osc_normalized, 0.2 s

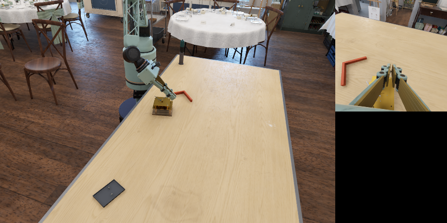R 207 -779 141, 68 -15 -72, -23 -97 0, 6. Base. Camera 63 -1917 867, 8 80 -59, 100 -9 2

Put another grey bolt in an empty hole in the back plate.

[-0.040, 0.004, 0.056, -0.015, -0.025, 0.000, 1.00, 0.000, 0.000, 0.000]
